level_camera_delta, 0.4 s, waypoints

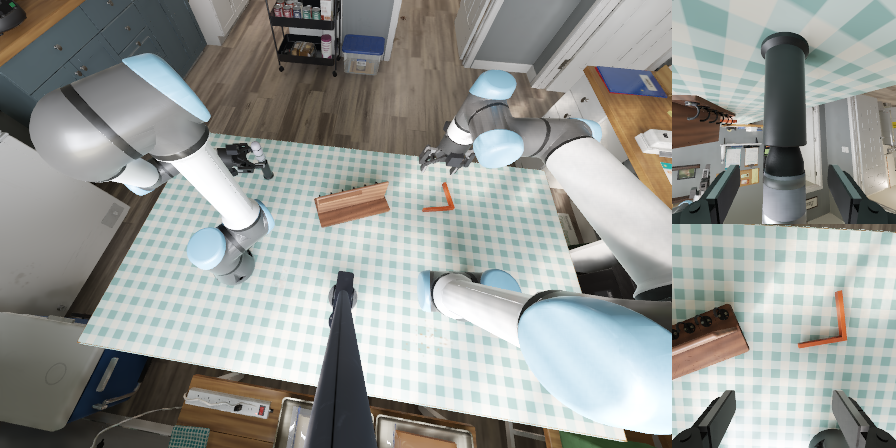R 329 580 465, 0 100 3, 100 0 -10, 85. L -318 719 637, 88 34 32, -34 0 94, 79. Camera 842, 0 91 42, 100 0 0

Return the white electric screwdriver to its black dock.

R500500500499500500500 L497500500500500500506
